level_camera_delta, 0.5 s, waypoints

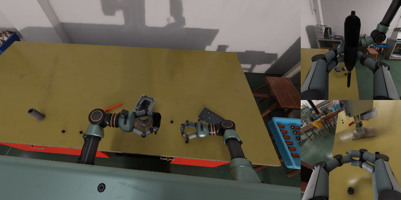R 170 733 264, -92 37 10, 21 28 94, 0, tips 0 -5 128, 12 4 130, -12 4 130. L 18 517 215, 100 0 -10, -10 0 -100, 26, tips 0 21 145, 12 -22 146, -12 -22 147. Base. Camera 824, 0 84 54, 100 0 0

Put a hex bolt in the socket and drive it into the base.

R403474461461566546500t500501499i500498499m500498499 L506503500500500500485t500476490i500521492m500521492 B500500500
